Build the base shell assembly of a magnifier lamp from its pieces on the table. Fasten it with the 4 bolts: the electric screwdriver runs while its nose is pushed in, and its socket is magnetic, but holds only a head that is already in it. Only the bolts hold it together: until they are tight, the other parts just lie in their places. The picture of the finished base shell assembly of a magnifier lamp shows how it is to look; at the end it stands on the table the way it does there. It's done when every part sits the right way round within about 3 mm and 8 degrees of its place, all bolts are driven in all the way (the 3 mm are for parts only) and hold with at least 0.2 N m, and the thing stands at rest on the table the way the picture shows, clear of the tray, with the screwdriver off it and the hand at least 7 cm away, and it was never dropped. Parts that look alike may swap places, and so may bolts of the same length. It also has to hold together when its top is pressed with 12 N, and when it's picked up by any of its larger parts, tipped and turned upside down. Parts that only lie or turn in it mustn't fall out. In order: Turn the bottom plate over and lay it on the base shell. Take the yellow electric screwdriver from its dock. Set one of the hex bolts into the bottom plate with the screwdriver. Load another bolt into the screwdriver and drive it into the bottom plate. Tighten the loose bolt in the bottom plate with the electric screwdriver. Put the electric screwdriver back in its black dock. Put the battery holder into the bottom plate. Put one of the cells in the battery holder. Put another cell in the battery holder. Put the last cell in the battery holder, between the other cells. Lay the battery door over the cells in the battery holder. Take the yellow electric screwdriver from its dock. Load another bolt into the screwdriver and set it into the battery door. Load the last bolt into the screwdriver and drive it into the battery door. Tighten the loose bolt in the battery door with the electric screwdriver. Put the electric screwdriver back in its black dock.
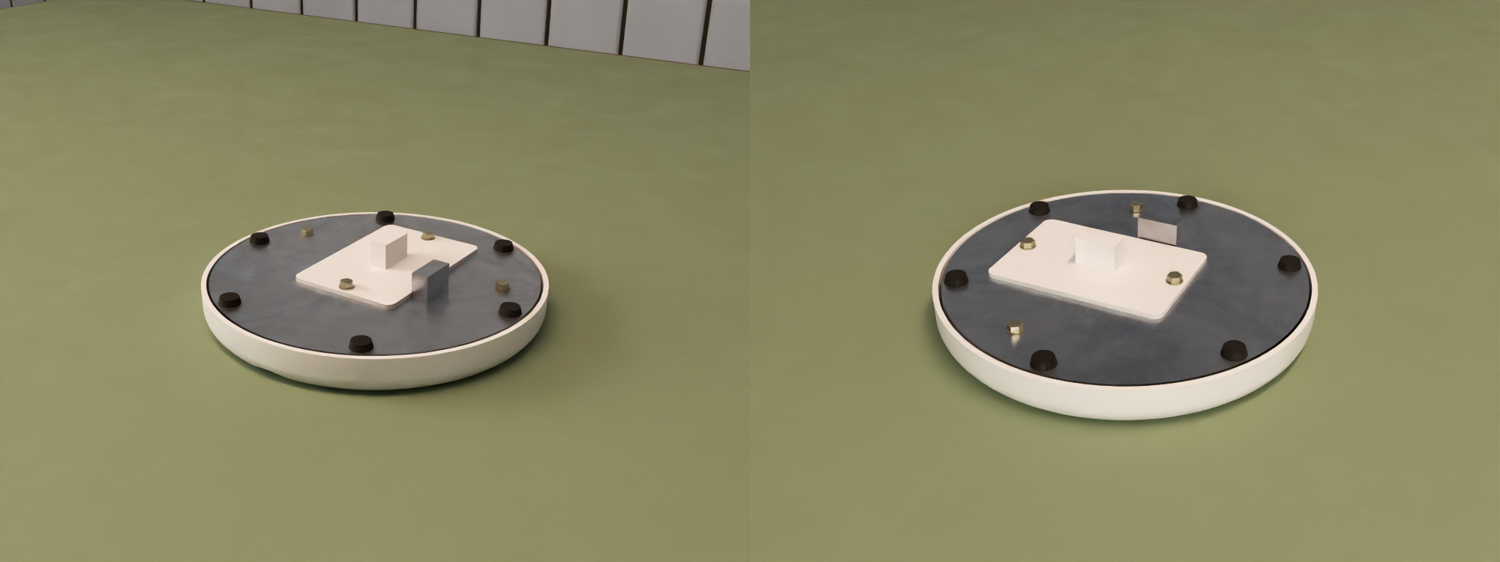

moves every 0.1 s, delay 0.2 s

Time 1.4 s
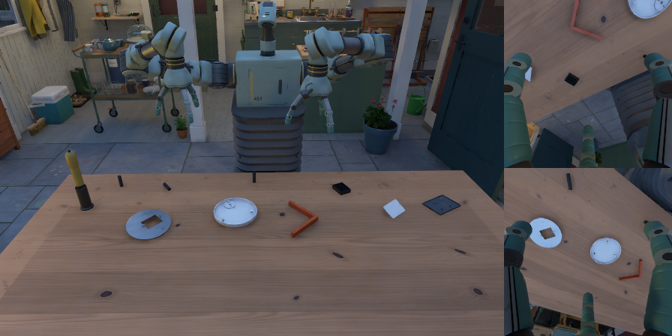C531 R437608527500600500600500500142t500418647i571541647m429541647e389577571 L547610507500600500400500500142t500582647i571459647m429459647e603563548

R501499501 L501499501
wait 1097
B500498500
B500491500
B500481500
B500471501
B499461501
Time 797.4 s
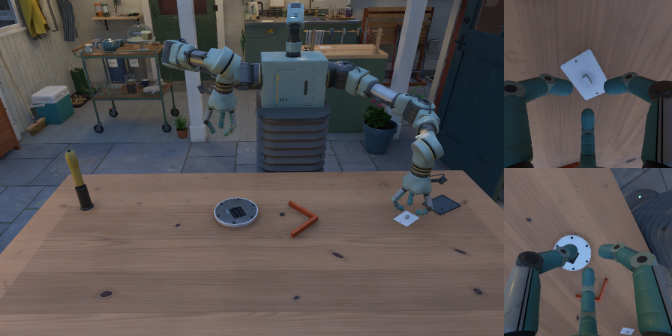C531 R470621519485597518589506545032t500476647i521512647m479512647e431568561 L633685488500600501560501420042t500530633i524486632m475486632e654622554

hold
hold
hold
hold
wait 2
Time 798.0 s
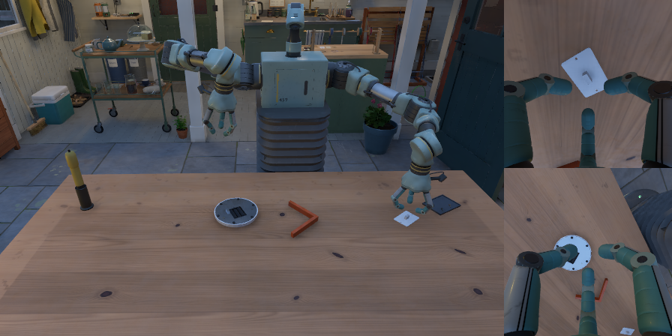C531 R470621519485597518589506545032t500476647i521512647m479512647e431568561 L633684488500600500560500420043t500530633i526485633m474486633e654621555

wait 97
L500498501500498500500
L500498502500494500500
L500498501500487500500t500497499i497502499m503501499
L499499501500479500500t500491496i489507494m511506494
L499499500500472500500t500486493i483510489m517510489
L498499500499468500500t500482490i478513484m522513484
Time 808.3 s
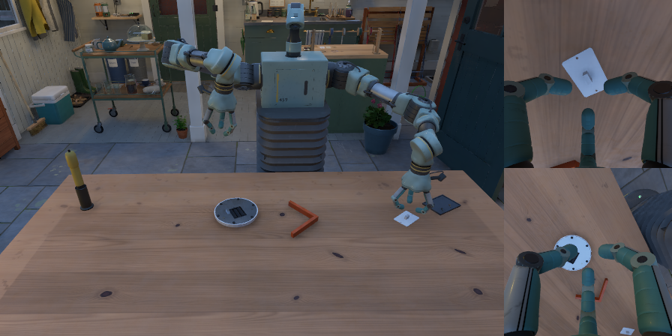C531 R470621519485597518589506545032t500476647i521512647m479512647e431568561 L633684488500600500563500422043t500530633i525485633m475486633e654621555

L498499500499471500500t500485493i482510488m518510488
L498499500500477500500t500489497i488507495m512507495
L499499501500486500500t500494501i491504499m508503500
L499499501500493500500t500509507i510493509m490493510
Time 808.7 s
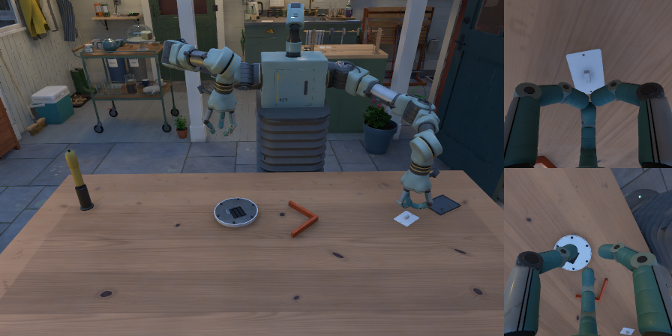C531 R470621518485597518589506545032t500476647i521512647m479512647e431568561 L632684487500600500586500449002t500511624i507497622m493498621e654623555

hold
Lt500510505
L500498501500500500500
Lm498498501
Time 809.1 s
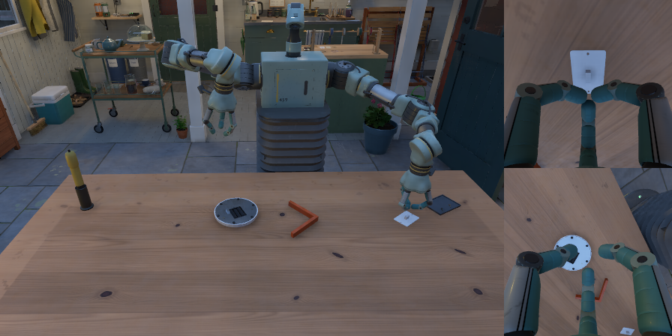C531 R470621518485597518589506545032t500476647i521512647m479512647e431568561 L632684487500600500592500460013t500516631i512493630m488494630e654624555

Li501499501
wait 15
L499503501
L499508501
L499516501
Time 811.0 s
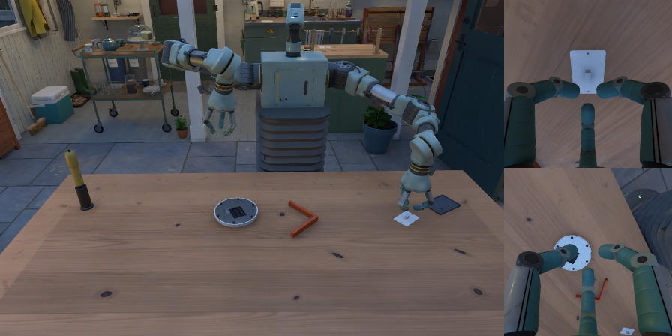C531 R470621519485597518589506545032t500476647i521512647m479512647e431568561 L632684487500600500592500460024t500520633i517490633m483490632e654623555

L500522500
L500523500
L500520500
L500514501
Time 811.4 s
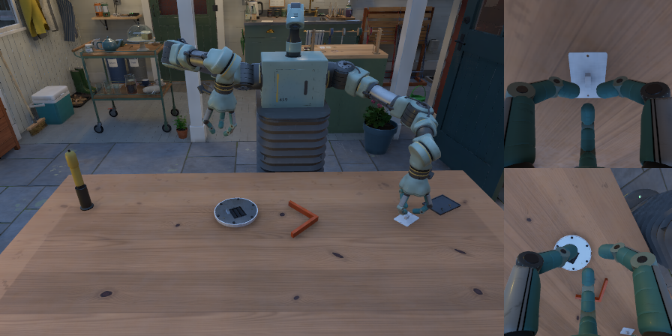C531 R470621519485597518589506545032t500476647i521512647m479512647e431568561 L632687487500600500592500460024t500520633i517490633m483490632e653626554

L500509502
L500504502
hold
hold
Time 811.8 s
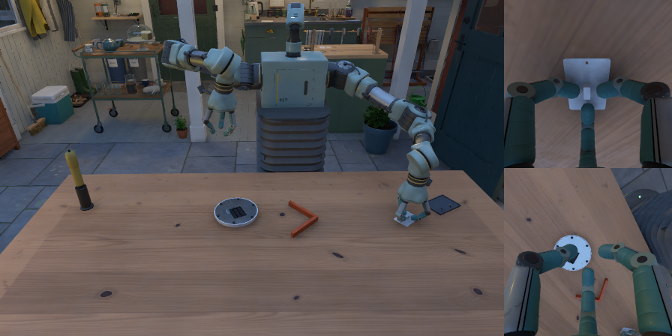C531 R470621518485597518589506545032t500476647i521512647m479512647e431568561 L632695487500600501592500460024t500520633i517490633m483490632e651629555

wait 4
Lt500495500i496503500m504503500
hold
Lt500495500i496503500m504503500
Lt500496500i495502500m504502500
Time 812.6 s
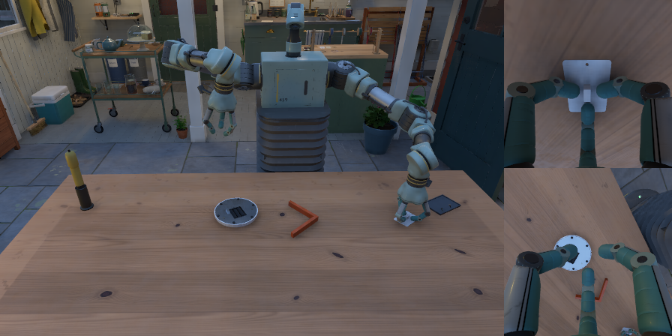C531 R470621519485597518589506545032t500476647i521512647m479512647e431568561 L632695487500600500592500460024t500520633i517490633m483490632e651630555

Lt500496500i495502500m504502500
Lt500496500i495502500m504502500
Lt500496500i495503500m504502500
Lt500500499i499501498m501500499
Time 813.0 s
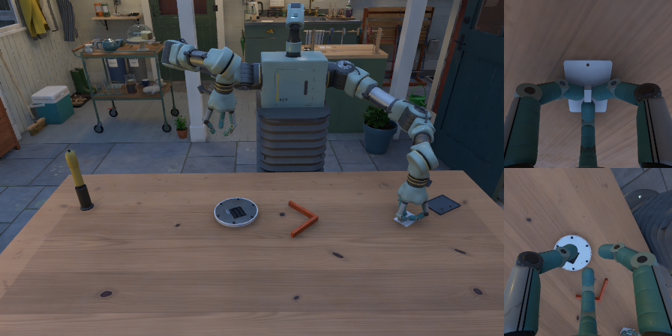C531 R470621519485597518589506545032t500476647i521512647m479512647e431568561 L632695487500600500592500460010t500513633i511493633m489493633e651630555

Lt500498498i496503496m503502497
Lt500497497i495504495m504502496
hold
Lm503502498
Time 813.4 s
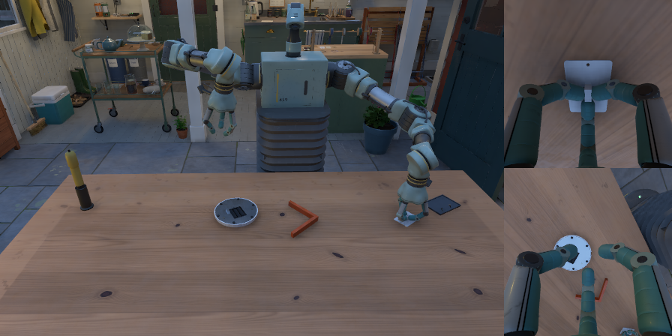C531 R470621519485597518589506545032t500476647i521512647m479512647e431568561 L632695487500600500592500460008t500513633i510494633m490494633e651630555

Li496504497
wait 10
L499497502
L499493502
L499486502
L500482501m502501499
